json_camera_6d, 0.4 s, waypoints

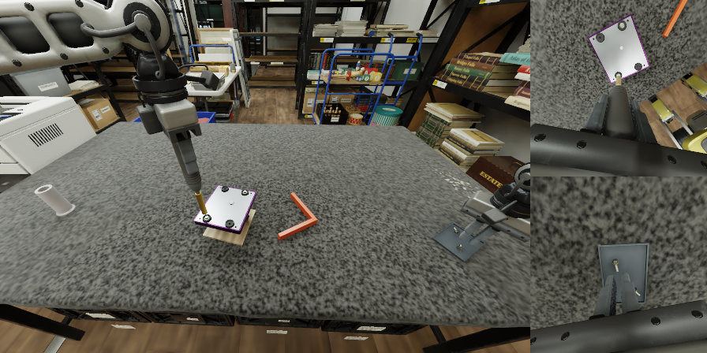R 543 162 478, 0 77 64, -60 -51 61, 9. L -152 -28 355, 0 77 64, 61 51 -61, 32. Base. Camera 469, 0 -77 -64
{"right": {"position": [0.543, 0.162, 0.478], "rotation": [-0.798, 0.381, -0.466, -0.602, -0.509, 0.615], "gripper": 0.009}, "left": {"position": [-0.152, -0.028, 0.355], "rotation": [0.794, -0.386, 0.469, 0.608, 0.507, -0.611], "gripper": 0.032}, "base": [0.000, 0.000, 0.000]}

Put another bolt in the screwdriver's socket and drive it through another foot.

{"right": {"position": [0.538, 0.184, 0.490], "rotation": [-0.803, 0.377, -0.461, -0.596, -0.512, 0.619], "gripper": 0.010}, "left": {"position": [-0.152, -0.029, 0.354], "rotation": [0.794, -0.386, 0.469, 0.607, 0.507, -0.612], "gripper": 0.000}, "base": [0.000, 0.000, 0.000]}
